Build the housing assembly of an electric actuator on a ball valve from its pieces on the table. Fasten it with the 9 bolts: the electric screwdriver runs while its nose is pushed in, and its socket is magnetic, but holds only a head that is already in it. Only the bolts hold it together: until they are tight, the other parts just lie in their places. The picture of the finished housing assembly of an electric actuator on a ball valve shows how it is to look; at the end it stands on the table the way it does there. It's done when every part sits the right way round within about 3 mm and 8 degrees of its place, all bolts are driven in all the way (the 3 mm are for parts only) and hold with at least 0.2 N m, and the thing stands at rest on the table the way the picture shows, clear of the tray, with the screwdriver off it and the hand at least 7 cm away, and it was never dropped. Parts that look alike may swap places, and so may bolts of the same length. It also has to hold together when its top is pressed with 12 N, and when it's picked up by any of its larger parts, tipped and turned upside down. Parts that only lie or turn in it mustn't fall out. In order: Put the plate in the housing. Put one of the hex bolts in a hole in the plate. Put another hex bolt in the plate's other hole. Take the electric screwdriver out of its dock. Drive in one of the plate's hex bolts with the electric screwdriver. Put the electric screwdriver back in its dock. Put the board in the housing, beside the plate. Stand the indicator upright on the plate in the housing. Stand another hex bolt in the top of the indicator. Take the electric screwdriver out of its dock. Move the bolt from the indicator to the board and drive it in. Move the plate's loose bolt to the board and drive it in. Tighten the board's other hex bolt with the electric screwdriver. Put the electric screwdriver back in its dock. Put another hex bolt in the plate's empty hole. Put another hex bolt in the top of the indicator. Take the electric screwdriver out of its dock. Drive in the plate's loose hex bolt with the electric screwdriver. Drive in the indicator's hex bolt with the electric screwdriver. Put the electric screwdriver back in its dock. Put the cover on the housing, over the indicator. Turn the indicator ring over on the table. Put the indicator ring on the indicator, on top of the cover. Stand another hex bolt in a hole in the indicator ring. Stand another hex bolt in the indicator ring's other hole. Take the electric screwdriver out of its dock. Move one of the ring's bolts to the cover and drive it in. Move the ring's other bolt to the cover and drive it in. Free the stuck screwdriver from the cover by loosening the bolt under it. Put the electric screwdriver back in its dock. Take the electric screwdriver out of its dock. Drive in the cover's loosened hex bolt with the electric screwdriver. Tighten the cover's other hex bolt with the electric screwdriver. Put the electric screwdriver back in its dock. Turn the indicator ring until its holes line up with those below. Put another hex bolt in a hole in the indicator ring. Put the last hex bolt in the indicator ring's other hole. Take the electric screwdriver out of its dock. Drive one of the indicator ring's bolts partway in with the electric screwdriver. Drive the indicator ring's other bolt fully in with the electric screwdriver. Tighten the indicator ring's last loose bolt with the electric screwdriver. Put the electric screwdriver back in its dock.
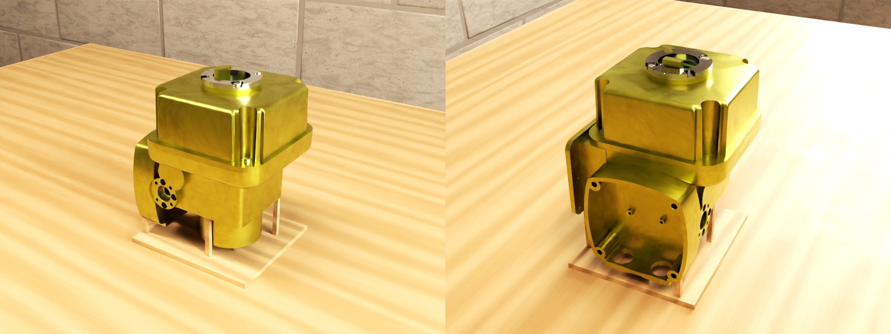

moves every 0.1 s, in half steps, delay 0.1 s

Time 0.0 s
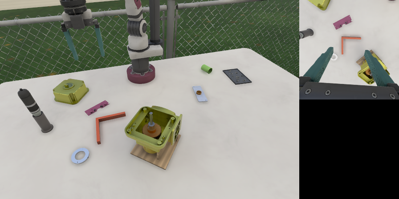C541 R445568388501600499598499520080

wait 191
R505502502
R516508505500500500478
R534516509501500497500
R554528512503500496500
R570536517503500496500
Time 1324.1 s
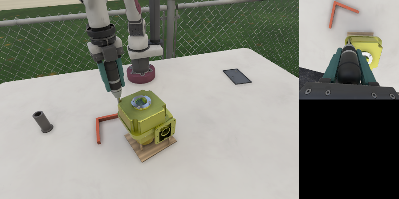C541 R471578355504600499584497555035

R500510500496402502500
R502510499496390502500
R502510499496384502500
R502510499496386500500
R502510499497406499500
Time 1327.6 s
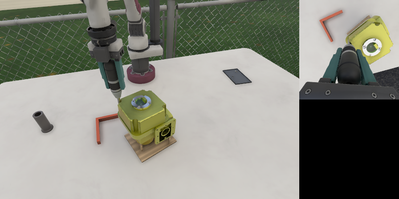C541 R471578355503600499598497479035

hold
hold
hold
hold
hold
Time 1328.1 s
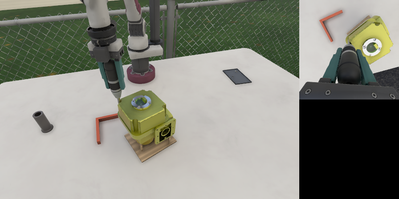C541 R471578355503600499598497479035

hold
hold
hold
hold
hold
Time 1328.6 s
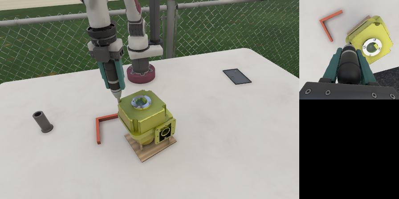C541 R471578355503600499598497479035

hold
hold
hold
hold
hold
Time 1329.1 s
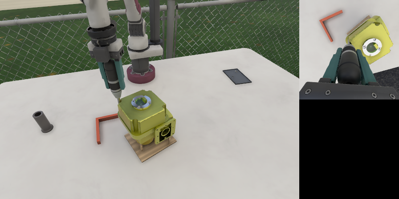C541 R471578355503600499598497479035

hold
hold
hold
hold
hold
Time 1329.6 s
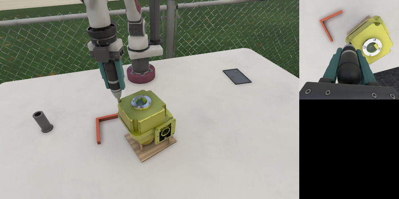C541 R471578355503600499598497479035

hold
hold
hold
hold
hold
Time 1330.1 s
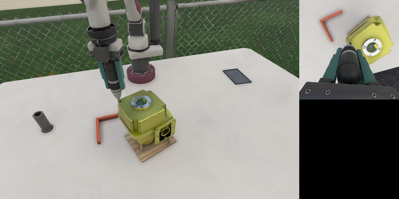C541 R471578355503600499598497479035

hold
hold
hold
hold
hold
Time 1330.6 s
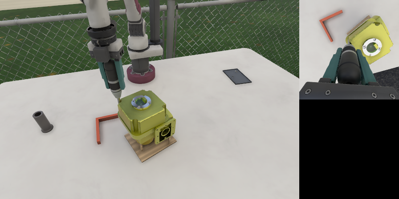C541 R471578355503600499598497479035

hold
hold
hold
hold
hold
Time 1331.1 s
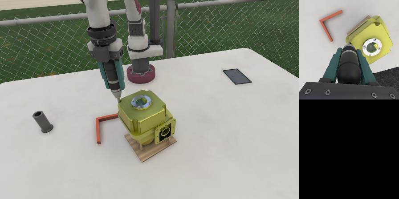C541 R471578355503600499598497479035

hold
hold
hold
hold
hold
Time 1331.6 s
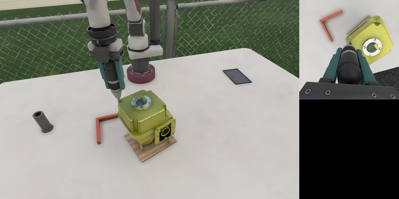C541 R471578355503600499598497479035

R500512500
hold
R500514500500500504500
R500516500
R499518498
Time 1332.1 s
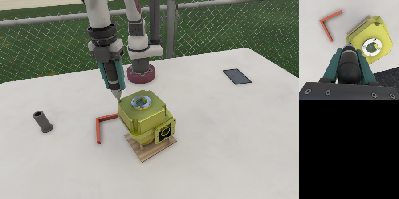C541 R471578355503600499598497479035

hold
R499518498500500504500
hold
hold
hold
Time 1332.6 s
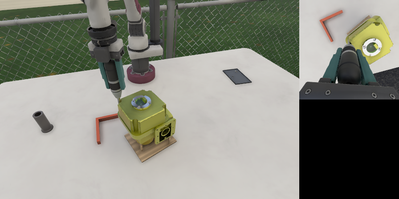C541 R471578355502600499598497479035

hold
hold
hold
hold
hold
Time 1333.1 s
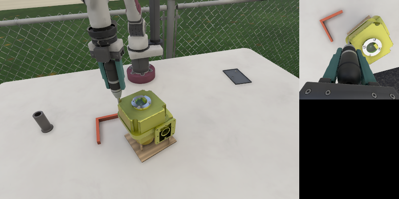C541 R471578355502600499598497479035

R500518500501500506500
R500518500502500508500
R500518500503500510500
R500518500502500512500
hold
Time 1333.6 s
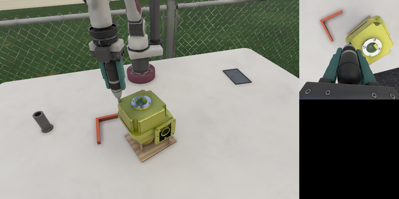C541 R472578355501600499598499479035

hold
hold
hold
hold
hold
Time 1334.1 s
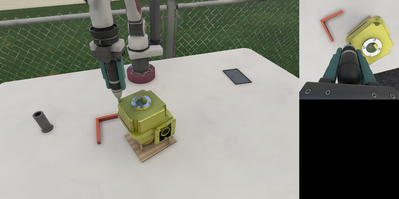C541 R472578355501600499598499479035

hold
hold
hold
hold
R497518499502500512500
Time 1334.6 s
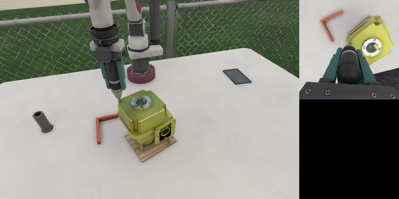C541 R472578355501600499598499479035

R497518499503500514500
R497518499504500516500
R497518499503500519500
R496518500503500519500
hold
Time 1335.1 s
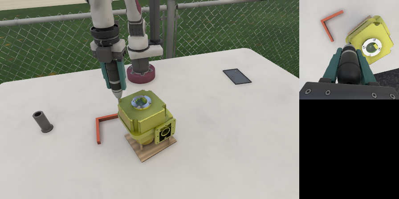C541 R472578355500600499598500479035

hold
hold
hold
hold
hold
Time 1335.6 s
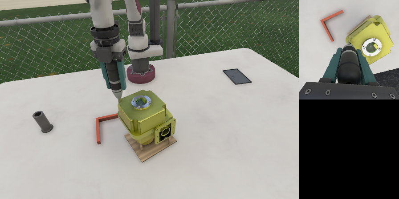C541 R472578355500600499598500479035

hold
hold
hold
R496518500504500520500
R496518500505500522500
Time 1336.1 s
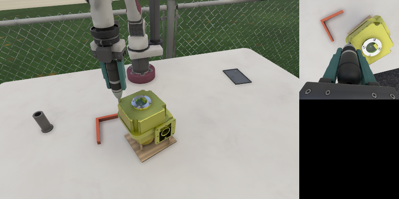C541 R472578355500600499598500479035

R496518500506500524500
R496518502507500526500
R495518503506500528500
R495518503
hold
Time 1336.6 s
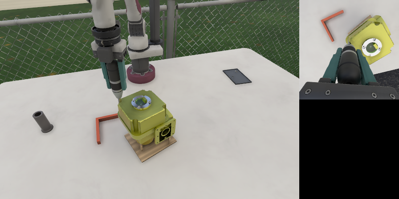C541 R472578355499600500598501479035

hold
hold
hold
hold
hold
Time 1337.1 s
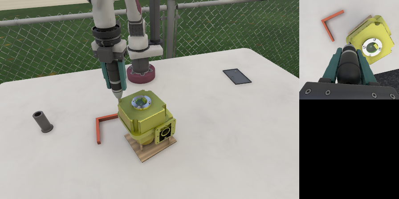C541 R472578355498600500598502478036

hold
hold
hold
hold
hold
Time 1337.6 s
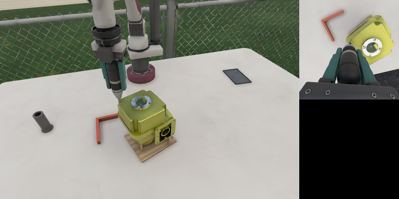C541 R472578355498600500598502478036

hold
hold
hold
hold
hold
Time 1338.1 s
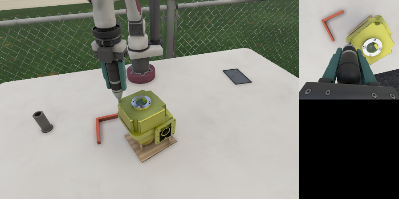C541 R472578355498600500598502479036

hold
hold
hold
hold
hold
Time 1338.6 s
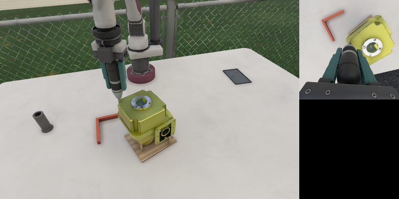C541 R472578355498600500598502479036

hold
hold
hold
hold
hold
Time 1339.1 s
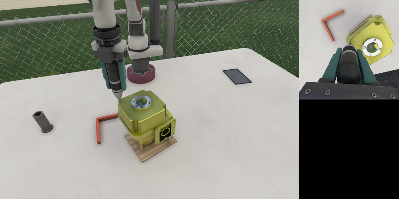C541 R472578355498600500598502479036

hold
hold
hold
hold
hold
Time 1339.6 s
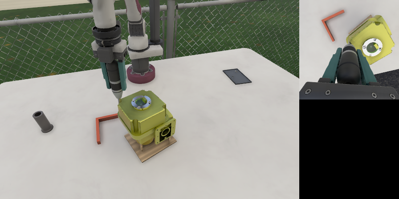C541 R472578355498600500598502478036

hold
hold
hold
hold
hold
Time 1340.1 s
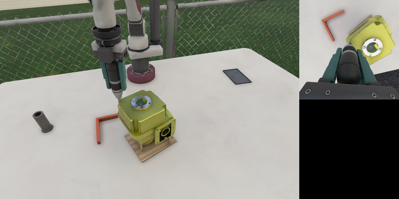C541 R472578355498600500598502478036

hold
hold
hold
hold
hold
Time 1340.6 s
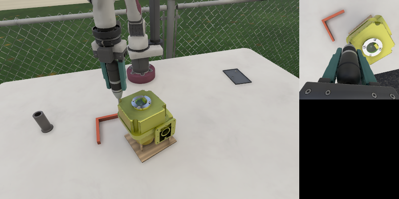C541 R472578355497600500598502478036

hold
hold
hold
hold
hold
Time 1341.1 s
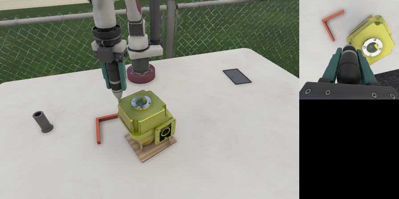C541 R472578355497600500598502478036

hold
hold
hold
R497518504507500526500
R497520504508500527500
